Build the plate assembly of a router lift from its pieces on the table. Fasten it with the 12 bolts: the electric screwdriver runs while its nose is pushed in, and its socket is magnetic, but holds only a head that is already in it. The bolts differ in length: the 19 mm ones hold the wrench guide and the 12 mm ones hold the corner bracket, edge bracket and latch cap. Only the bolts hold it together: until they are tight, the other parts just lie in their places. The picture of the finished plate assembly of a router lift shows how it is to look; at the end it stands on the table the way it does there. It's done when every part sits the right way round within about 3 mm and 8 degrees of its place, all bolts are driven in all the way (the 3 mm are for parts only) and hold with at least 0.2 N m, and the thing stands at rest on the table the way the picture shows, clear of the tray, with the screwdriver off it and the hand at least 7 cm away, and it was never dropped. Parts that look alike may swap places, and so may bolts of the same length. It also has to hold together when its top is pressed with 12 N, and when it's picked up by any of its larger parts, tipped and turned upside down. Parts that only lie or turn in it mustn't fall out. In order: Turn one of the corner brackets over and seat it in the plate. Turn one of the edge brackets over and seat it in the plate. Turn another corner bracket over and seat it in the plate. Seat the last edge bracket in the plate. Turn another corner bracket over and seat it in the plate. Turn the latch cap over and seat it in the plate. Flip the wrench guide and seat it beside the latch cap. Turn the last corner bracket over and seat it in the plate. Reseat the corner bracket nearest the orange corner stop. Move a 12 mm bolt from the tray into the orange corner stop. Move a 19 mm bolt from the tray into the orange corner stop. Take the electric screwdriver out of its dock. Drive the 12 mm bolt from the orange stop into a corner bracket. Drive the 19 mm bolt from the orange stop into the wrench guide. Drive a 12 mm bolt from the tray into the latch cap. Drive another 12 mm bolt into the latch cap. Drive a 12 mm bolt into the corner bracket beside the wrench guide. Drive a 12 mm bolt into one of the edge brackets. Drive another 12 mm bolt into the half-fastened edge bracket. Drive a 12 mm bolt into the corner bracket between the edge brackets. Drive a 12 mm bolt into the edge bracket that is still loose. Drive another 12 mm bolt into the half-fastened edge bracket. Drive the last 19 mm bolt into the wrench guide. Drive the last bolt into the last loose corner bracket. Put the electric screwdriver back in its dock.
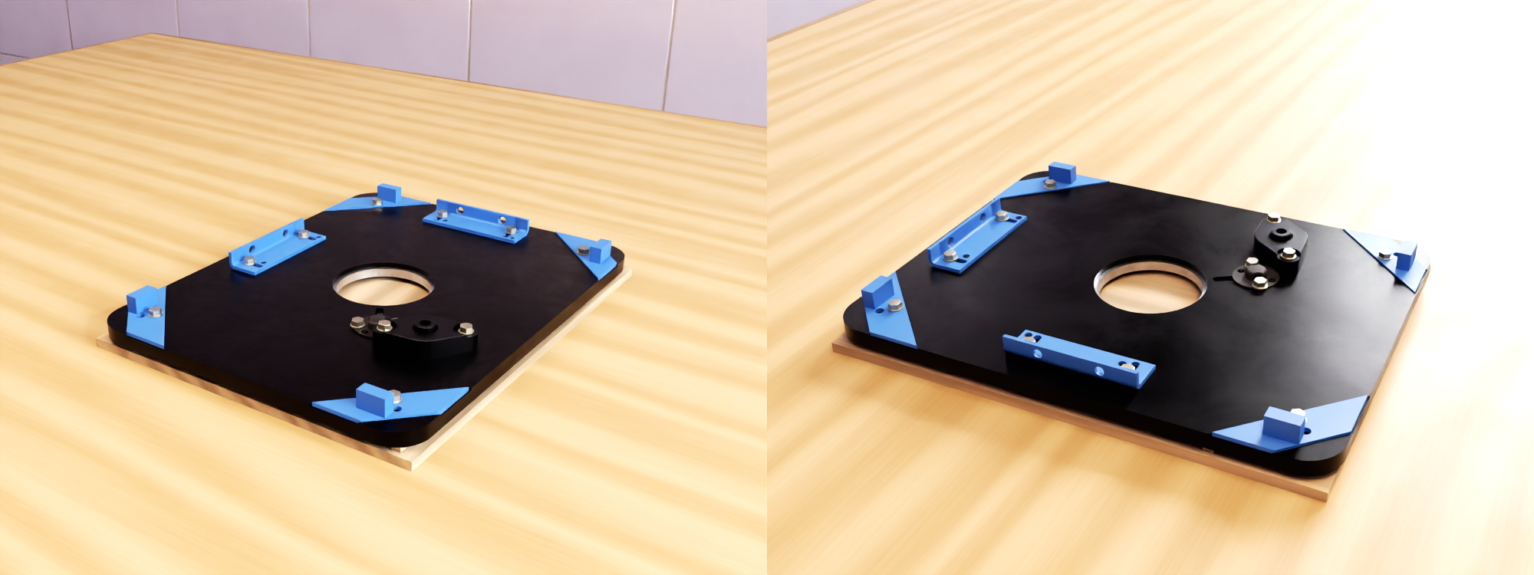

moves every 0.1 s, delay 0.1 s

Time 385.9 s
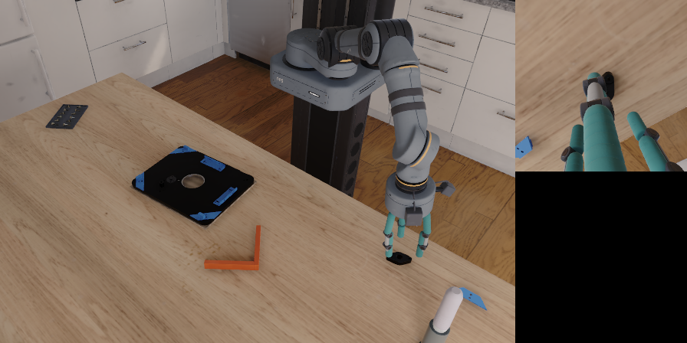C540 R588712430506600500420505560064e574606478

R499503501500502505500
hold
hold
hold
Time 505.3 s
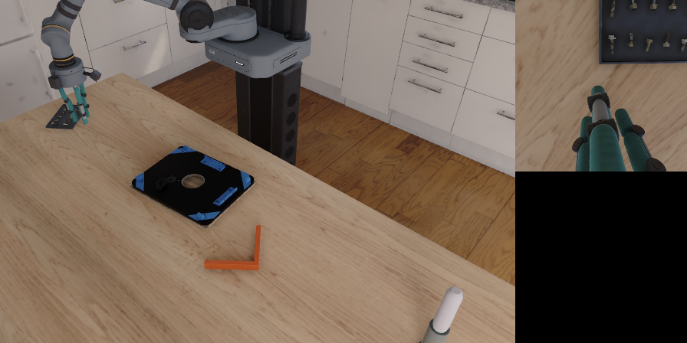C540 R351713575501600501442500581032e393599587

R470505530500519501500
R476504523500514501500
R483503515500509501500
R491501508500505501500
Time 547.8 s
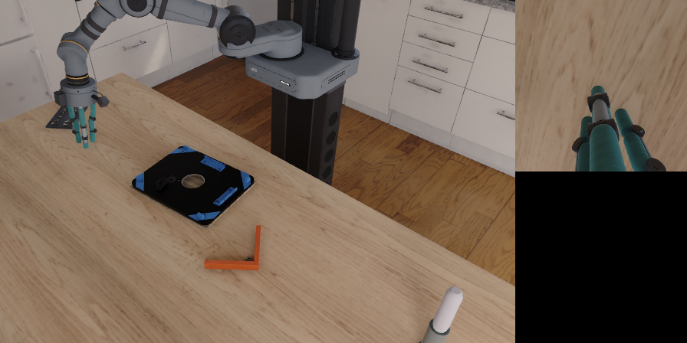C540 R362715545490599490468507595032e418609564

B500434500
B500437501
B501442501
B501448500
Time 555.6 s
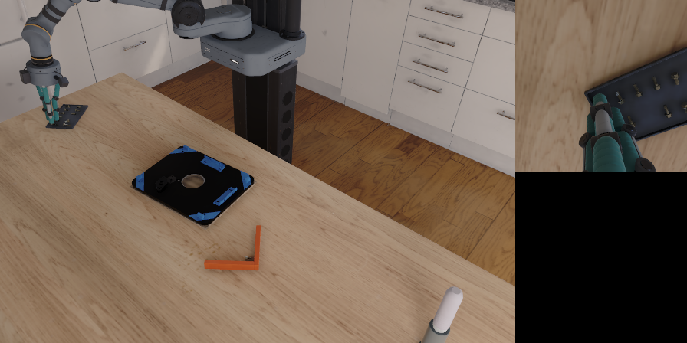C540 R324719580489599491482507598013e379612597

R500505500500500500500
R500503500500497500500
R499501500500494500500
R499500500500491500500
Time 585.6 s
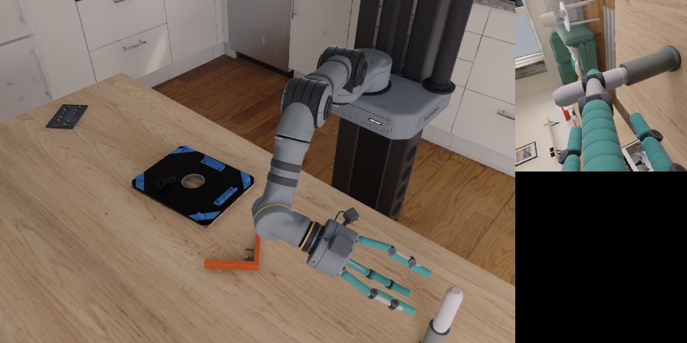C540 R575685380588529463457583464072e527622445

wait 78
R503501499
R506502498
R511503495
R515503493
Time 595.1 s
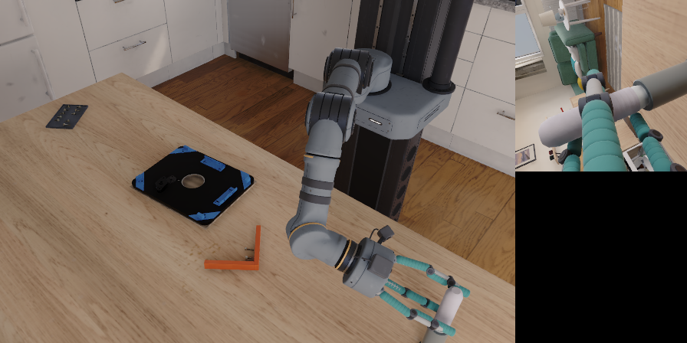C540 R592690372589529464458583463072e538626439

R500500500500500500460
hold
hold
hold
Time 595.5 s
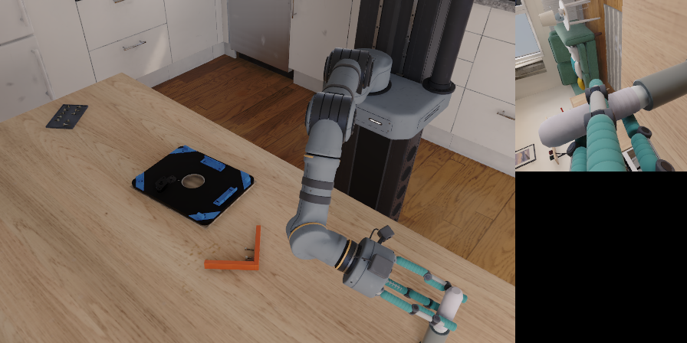C540 R592690372589529464458583463045e538626439

hold
hold
hold
hold
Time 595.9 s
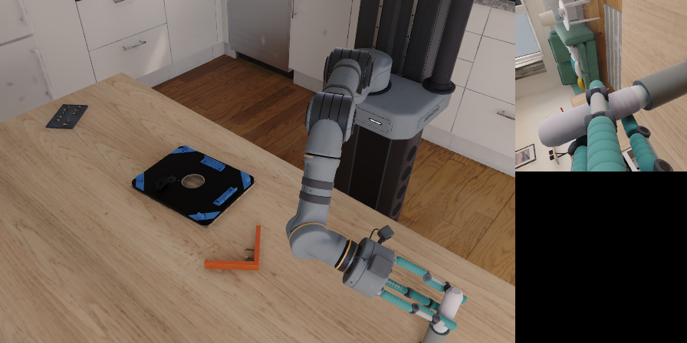C540 R592690372589529464458583463045e538626439

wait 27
R500498500
R500496500
R500491500
R500486501
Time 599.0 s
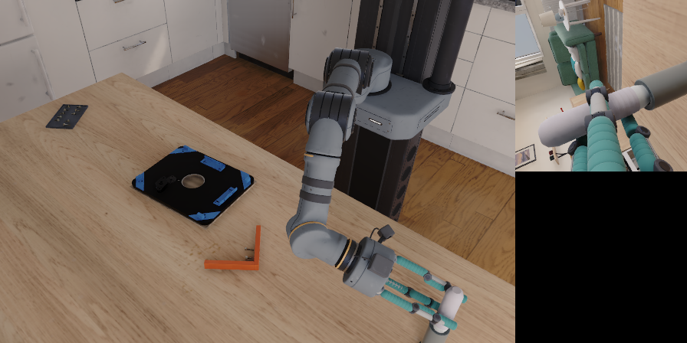C540 R592689372588529464458583463044e538625439

R500477500
R500470500
R500464499
R500463499
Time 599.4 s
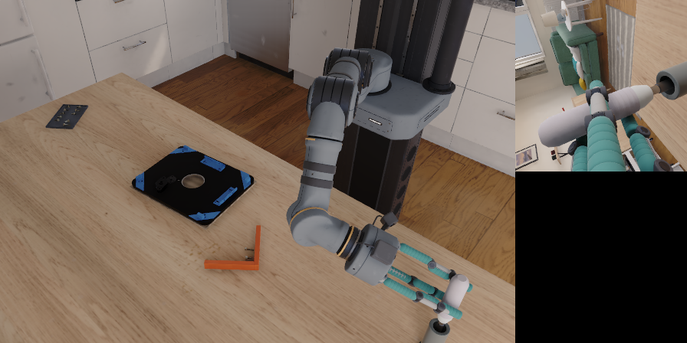C540 R592677372588530463457583464044e539615442

R501465500
R501470500
R500478500
R499485500
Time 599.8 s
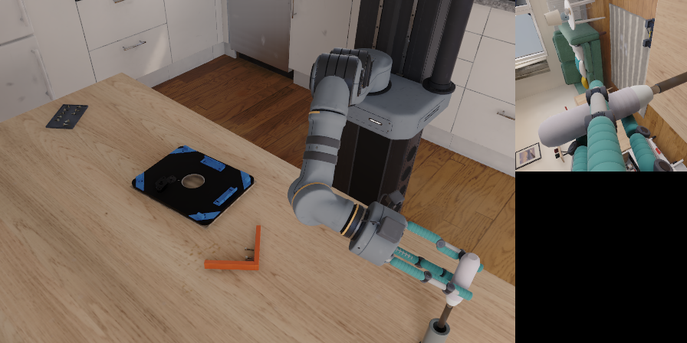C540 R592664372588530464457583464044e540607445

R499493500
R500498500
hold
hold
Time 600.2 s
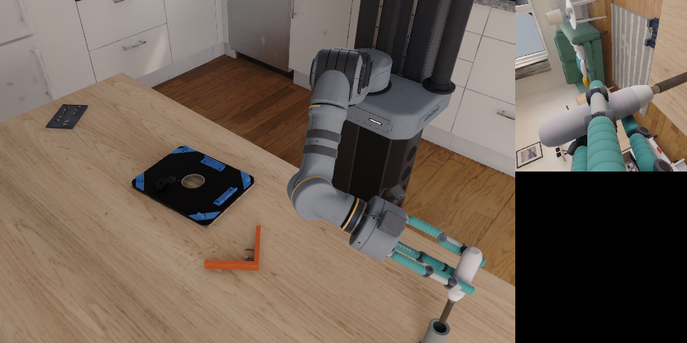C540 R592663372588529464458583463044e540606445

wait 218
R500497501
R500492501
R499485501
R497476502501500500500
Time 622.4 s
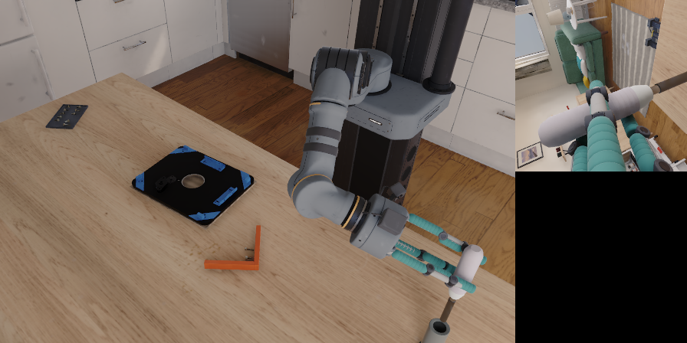C540 R592661372588529464458583464044e540605446

R493469503503501501500
R485469506507504501500
R475475510511507501500
R464485515517510501500
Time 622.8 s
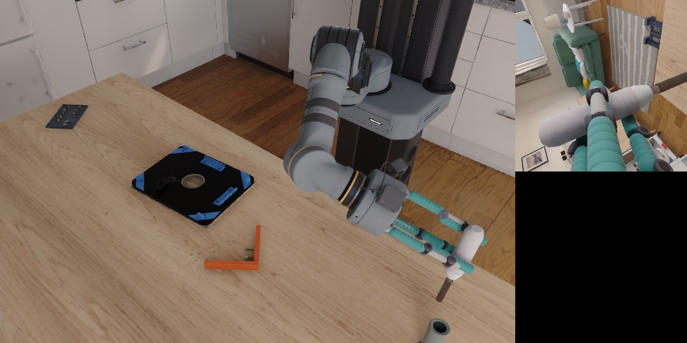C540 R588649374586534462455585472044e540597450

R456494518520513502500
R453500520521515502500
R452502521522516502500
R451502521522517501500
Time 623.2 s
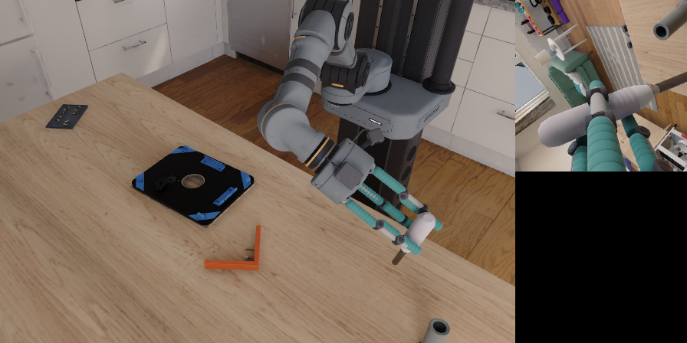C540 R566647383575550457451586513044e534585464

R449502521522519501500
R449501520521520501500
R449501520521520501500
R449501520520521501500
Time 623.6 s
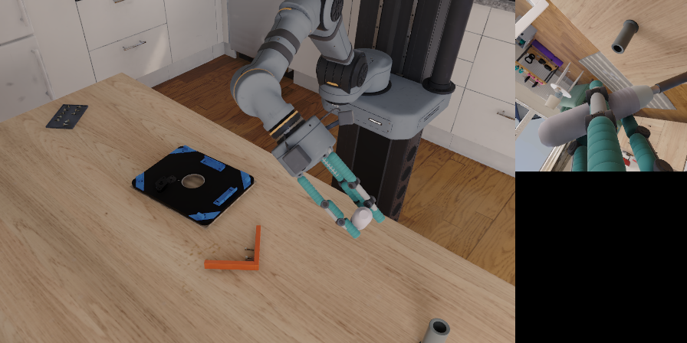C540 R547647391563563455458577549044e530581471

R450500520518522501500
R450500521518523501500
R450500521518524500500
R450501521517524500500
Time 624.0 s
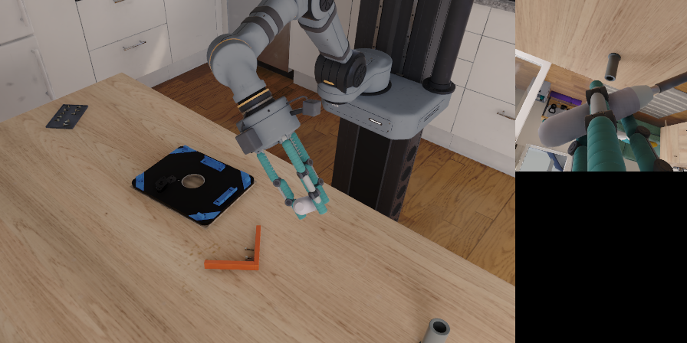C540 R523648402546577456483556581044e526579478

R450501521516525501500
R450501521516526501500
R451501520515526501500
R450501521514527501500
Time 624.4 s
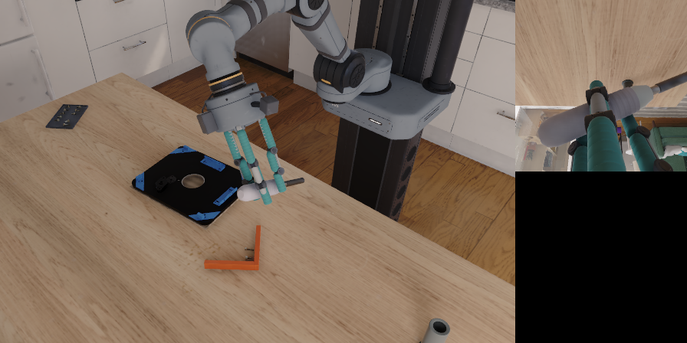C540 R501648411529587461517535592044e522579481

R451501522513527502500
R450500522513528502500
R449500521512528502500
R450501520511528503500
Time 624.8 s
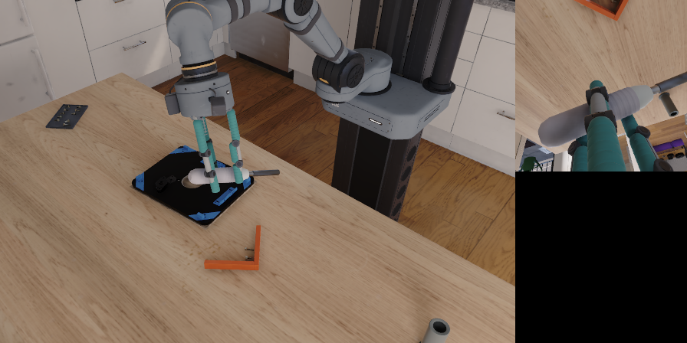C540 R480648421513594470553519582044e515583481

R453503519509527503500
R461509516507523503500
R468519514506518503500
R478532509504512503500
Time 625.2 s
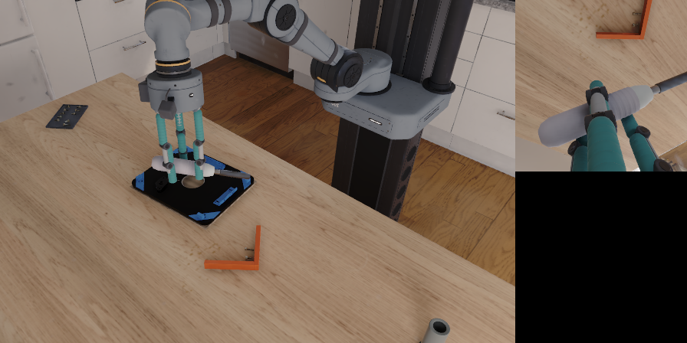C540 R462653428500598479578513561044e508590479

R488542505502506502500
R496548502500502501500
R500551500
R501553500
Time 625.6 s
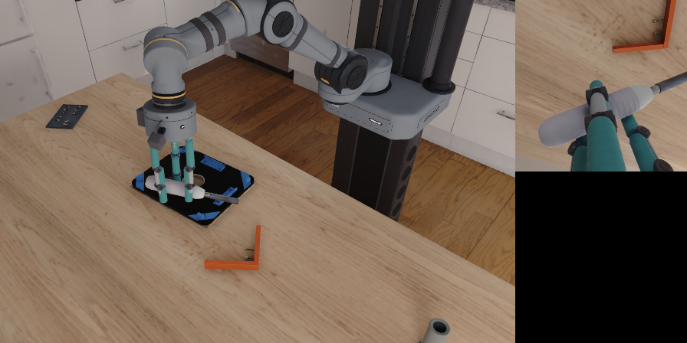C540 R459673430498598480582513556044e508592478

R501552499
R502552500500500500500
R502551500
R502548501
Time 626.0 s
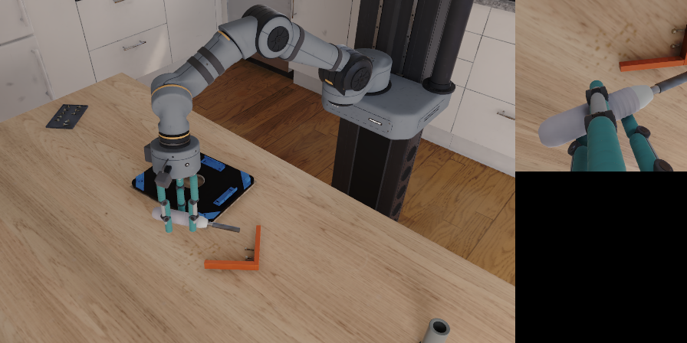C540 R459696430498598480582513556044e505600474

R502542501
R502532500
R501522499
R500513500
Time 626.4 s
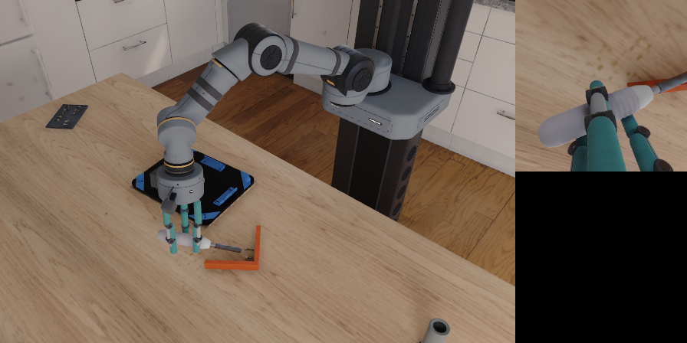C540 R459710430498598480582513556044e503607472

R500506500
hold
hold
hold
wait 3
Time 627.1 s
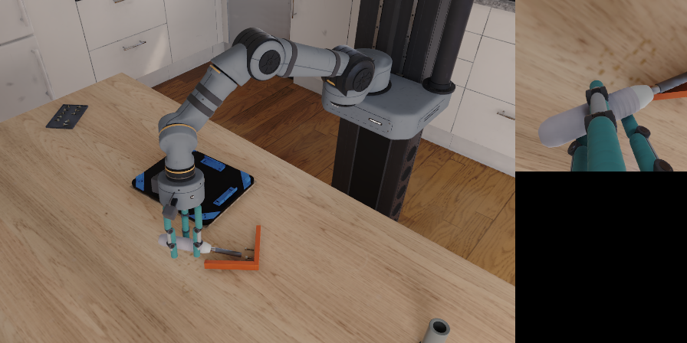C540 R459712430498598480581513556044e502608472

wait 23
R501500500
R503502498500499500500
R505504497
R505504498
R503503500
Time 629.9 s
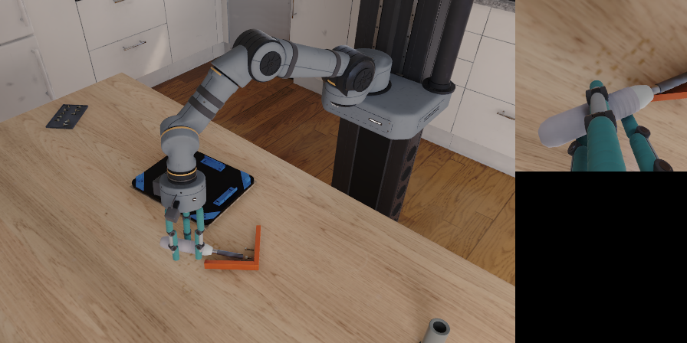C540 R461714429498598480581513557044e503609471

R501502501
hold
hold
hold
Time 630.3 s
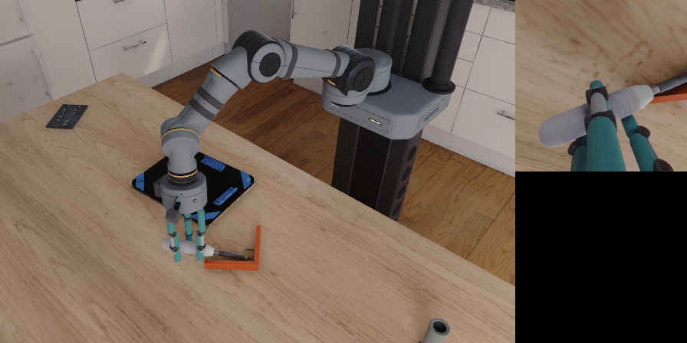C540 R461714429499598480581513557044e503609471

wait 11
R501498499
R501496499500499501500
R502495499
R502497500
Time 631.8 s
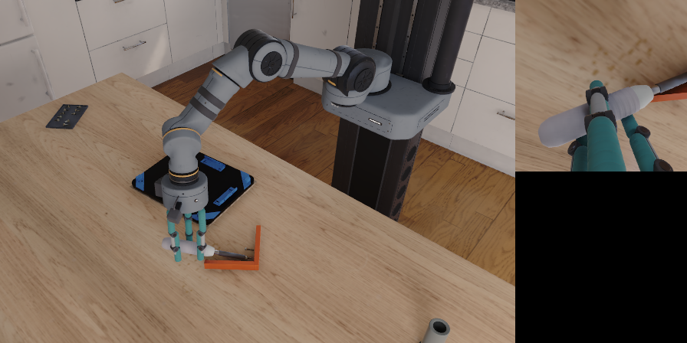C540 R462713429498598480580514558044e504608471

R503499501
R503499501
R504498500
R505499500
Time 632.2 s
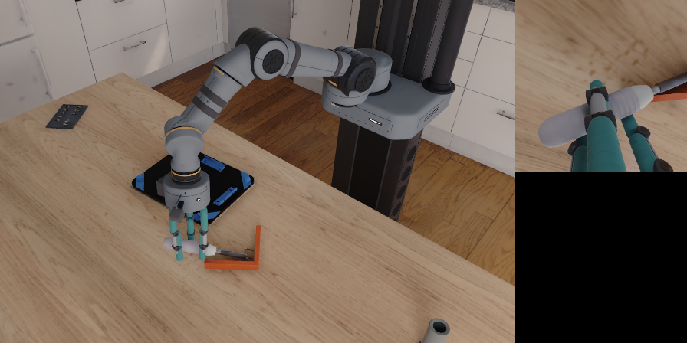C540 R463713429498598480581514558044e504607471

R505499500
R504499500
R502500501
R501501501
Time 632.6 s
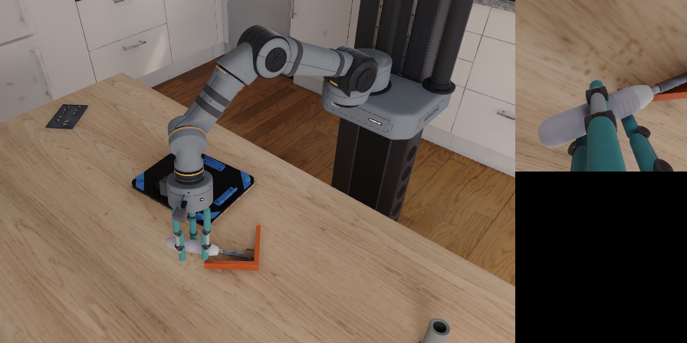C540 R464713429497598480580514558044e505606470

R501502501
R502502500
hold
R502501500
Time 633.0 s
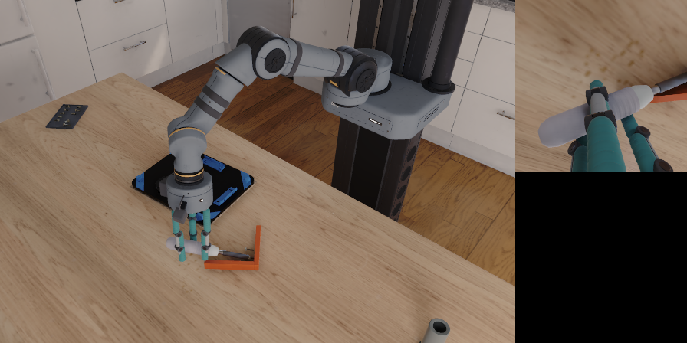C540 R464714429497598480581514558044e505607470

hold
hold
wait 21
R504501500
R505502500
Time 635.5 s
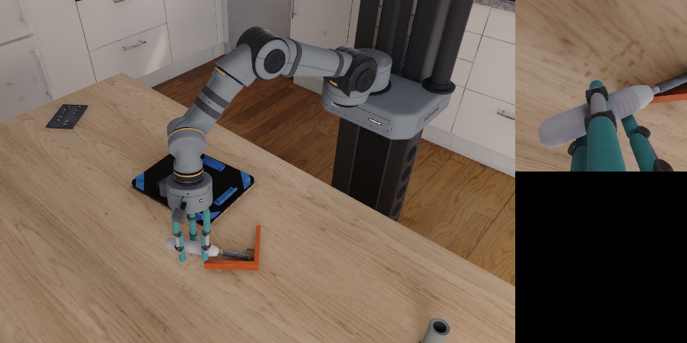C540 R464714429498598480581514558044e505607470

R506503500
R507503500
hold
hold
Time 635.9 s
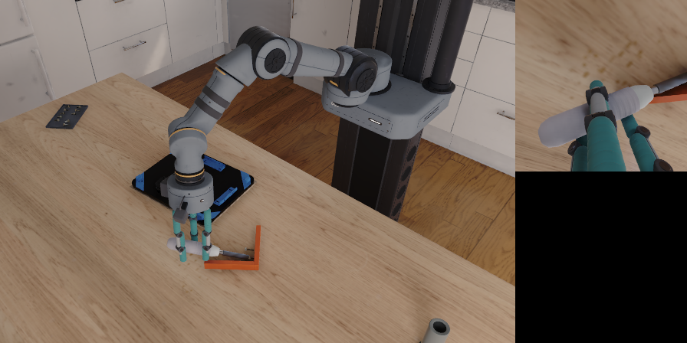C540 R465714429498598480581513558044e505607470

R503502500
R501501500
R500501500
R500500500
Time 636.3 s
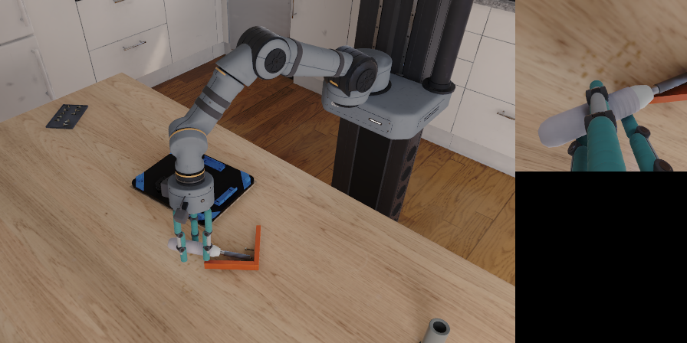C540 R464714429498598480581513557044e505607470

R500499500
hold
hold
hold
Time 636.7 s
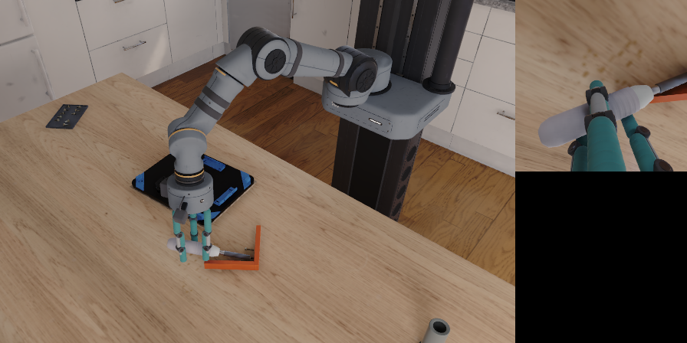C540 R464714429498598480581513558044e505607470

hold
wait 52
R499498500
R498496501
R497491501
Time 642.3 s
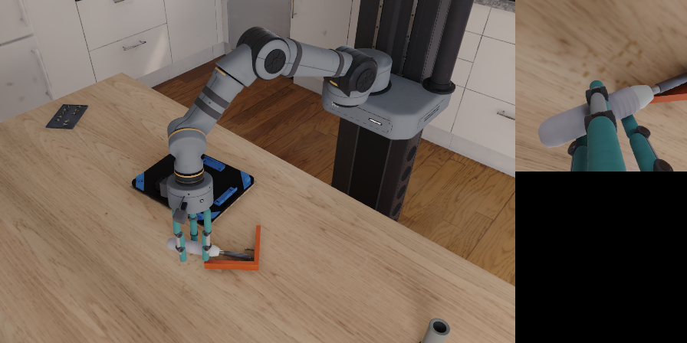C540 R464714429498598480581514558044e505607470

R496486504499499500500
R494481511497497500500
R494480520495495499500
R494481532492492499500e495483530
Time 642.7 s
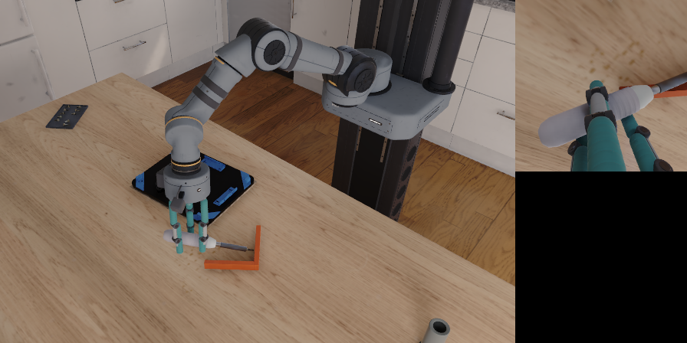C540 R462707433498597476578516561044e504601476

R495484540490490499500
R494485545488490500500
R492486547488489502500
R492486549487489504500
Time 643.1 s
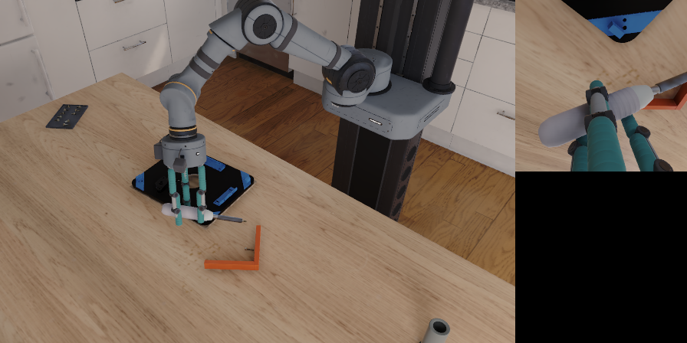C540 R459701452502592460568528568044e501594493

R493487549486489505500
R493486548486490508500
R492486547486491510500
R491485548486492512500
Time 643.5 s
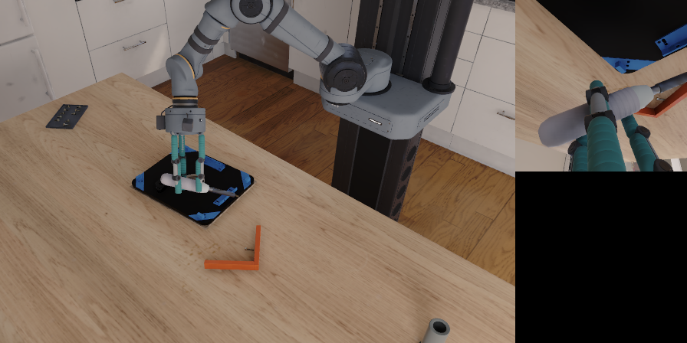C540 R456695472498581442553550568044e498592513

R491485547487492514500
R490485549488493517500
R490486549488495518500
R491485550489496520500
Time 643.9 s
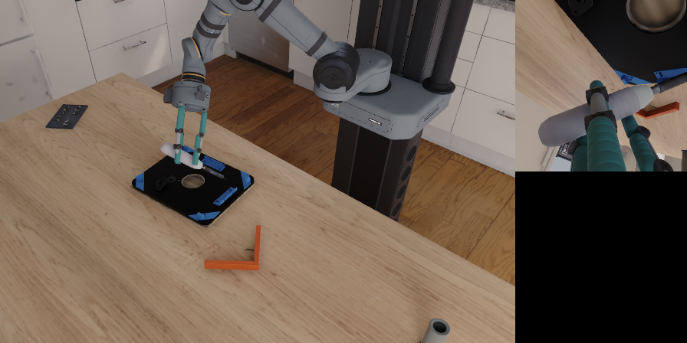C540 R452688493486567427532573561044e497593534

R491485550491497522500
R491485549492498523500
R491486549493499524500
R490486549495501526500
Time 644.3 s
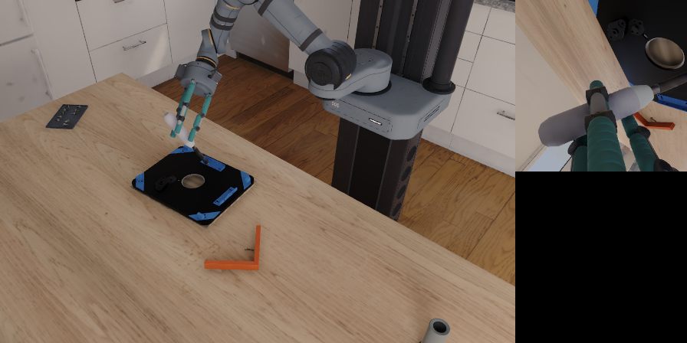C540 R448682514467549419502586551044e499598554

R491488546497502525500
R493492539498502522500
R494497531498502517500
R496502520499501511500
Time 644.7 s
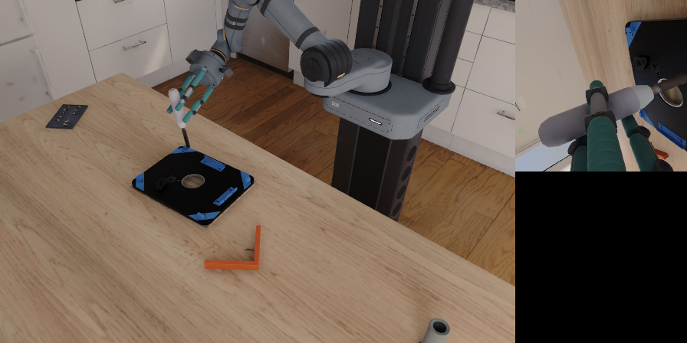C540 R445679531451532419476584548044e502605568

R498506511500501506500
R499506504
R500505501
R501503500500500500500
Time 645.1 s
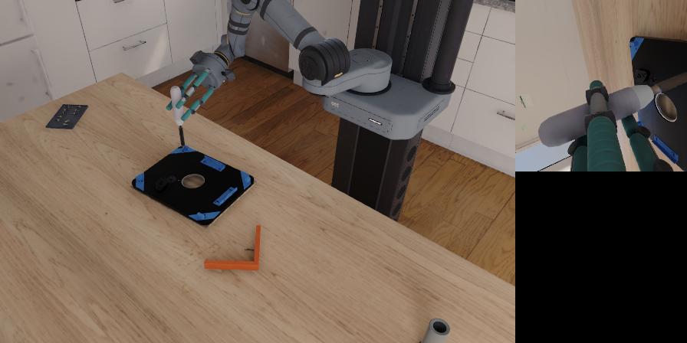C540 R444681534449530419471583548044e502609571

hold
hold
R500499499
hold
hold
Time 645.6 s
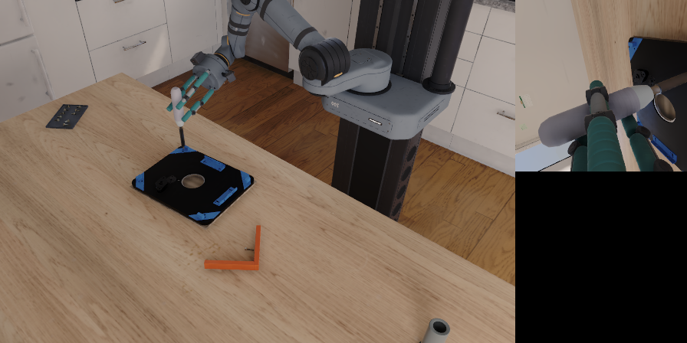C540 R444681534449529419471583548044e501609571

hold
hold
hold
hold
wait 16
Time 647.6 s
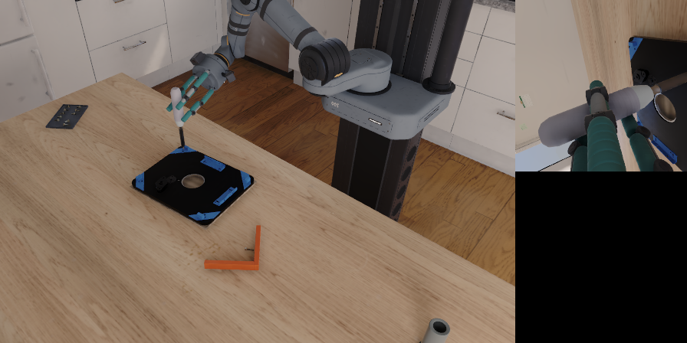C540 R444681534449529419471583548044e501609571

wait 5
R500501501
R498503501
R498503501
R500503501
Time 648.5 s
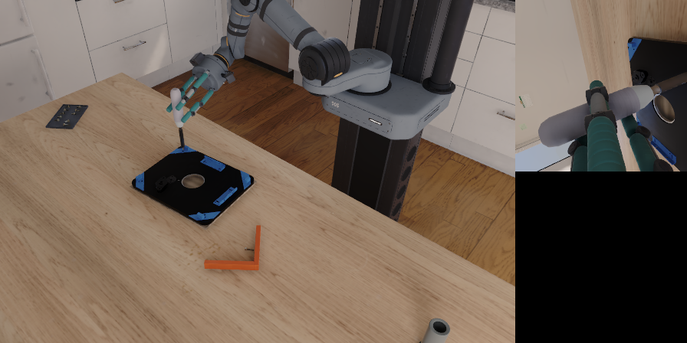C540 R444683534449529419471583548044e501610572

R501502501
hold
R500501500
R500502500
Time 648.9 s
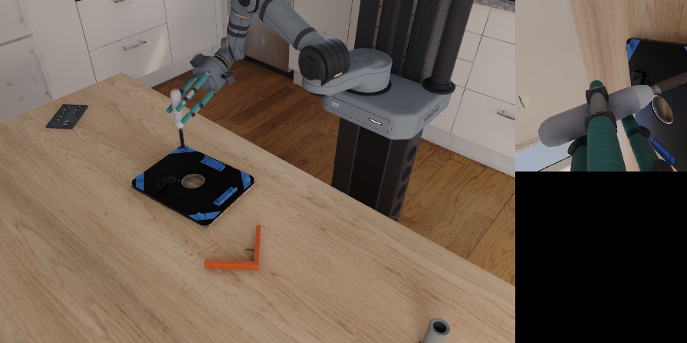C540 R444683535449530419471583548044e501611572

hold
R500502500
R500503500
R500500500
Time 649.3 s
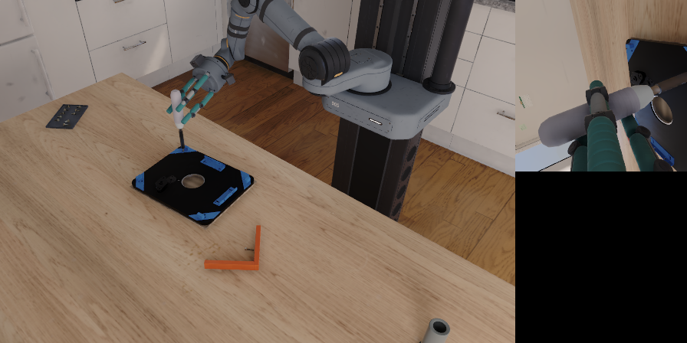C540 R444684535449529419471583548044e501611572

hold
hold
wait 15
R499500499
hold
